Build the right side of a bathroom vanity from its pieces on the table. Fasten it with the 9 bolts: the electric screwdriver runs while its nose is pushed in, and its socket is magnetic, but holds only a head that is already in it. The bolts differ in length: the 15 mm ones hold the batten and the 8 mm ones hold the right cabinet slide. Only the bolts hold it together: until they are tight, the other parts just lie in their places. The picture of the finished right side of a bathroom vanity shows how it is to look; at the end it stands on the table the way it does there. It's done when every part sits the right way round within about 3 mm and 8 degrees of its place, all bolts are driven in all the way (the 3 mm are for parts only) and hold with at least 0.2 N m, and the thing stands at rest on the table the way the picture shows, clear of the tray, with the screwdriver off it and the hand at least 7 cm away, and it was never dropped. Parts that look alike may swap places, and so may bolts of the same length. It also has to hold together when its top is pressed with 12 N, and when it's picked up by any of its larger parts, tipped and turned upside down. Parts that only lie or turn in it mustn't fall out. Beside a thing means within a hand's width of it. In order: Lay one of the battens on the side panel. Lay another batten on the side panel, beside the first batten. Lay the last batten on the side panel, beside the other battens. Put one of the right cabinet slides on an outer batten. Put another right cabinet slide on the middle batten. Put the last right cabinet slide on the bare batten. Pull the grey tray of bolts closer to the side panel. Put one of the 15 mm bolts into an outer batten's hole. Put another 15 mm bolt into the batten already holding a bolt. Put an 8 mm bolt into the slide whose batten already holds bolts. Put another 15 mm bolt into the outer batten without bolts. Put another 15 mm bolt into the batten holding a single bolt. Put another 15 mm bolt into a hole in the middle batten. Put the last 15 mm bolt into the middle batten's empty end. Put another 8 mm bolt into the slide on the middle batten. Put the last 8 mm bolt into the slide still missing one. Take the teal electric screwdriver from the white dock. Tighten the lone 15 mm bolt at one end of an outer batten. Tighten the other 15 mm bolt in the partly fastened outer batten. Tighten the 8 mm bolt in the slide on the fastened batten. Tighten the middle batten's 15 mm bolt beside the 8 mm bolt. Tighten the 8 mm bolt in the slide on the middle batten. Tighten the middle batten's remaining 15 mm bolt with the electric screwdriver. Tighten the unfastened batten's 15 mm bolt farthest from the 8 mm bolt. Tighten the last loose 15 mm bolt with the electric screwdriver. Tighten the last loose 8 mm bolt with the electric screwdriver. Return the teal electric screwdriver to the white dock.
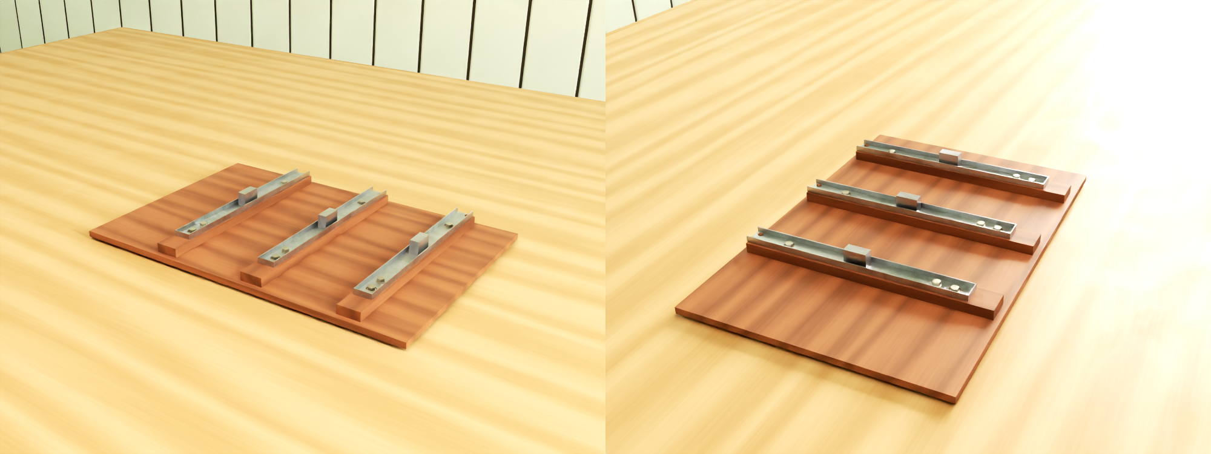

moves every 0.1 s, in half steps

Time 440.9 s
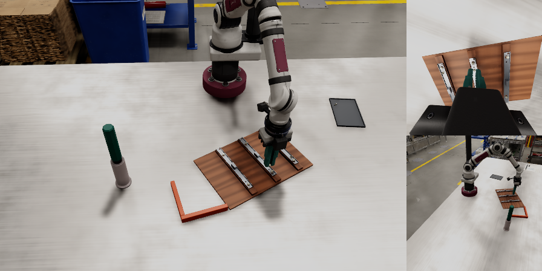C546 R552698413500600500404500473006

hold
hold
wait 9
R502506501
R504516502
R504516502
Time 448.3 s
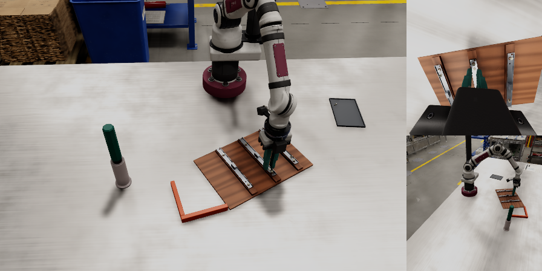C546 R553702414500600499404500473011

hold
hold
hold
hold
hold
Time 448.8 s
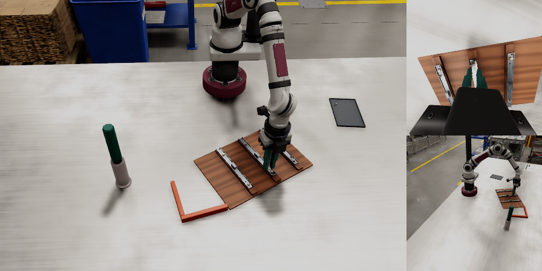C546 R553702414500600499404500473011

hold
hold
hold
hold
hold
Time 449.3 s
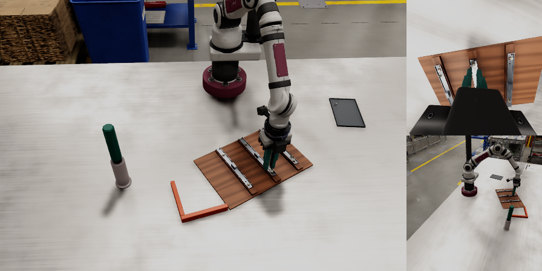C546 R553702414500600499404500473011

hold
hold
hold
hold
hold
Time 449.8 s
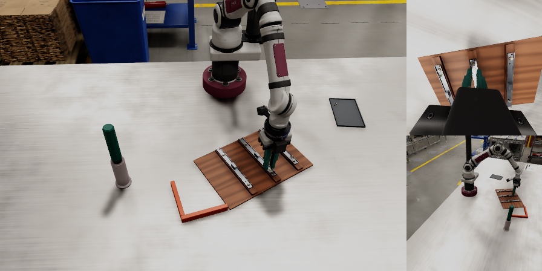C546 R553702414500600499404500473011

hold
hold
hold
hold
hold
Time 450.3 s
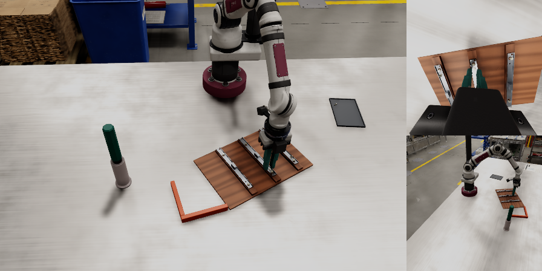C546 R553702414500600499404500473011

hold
hold
hold
hold
hold
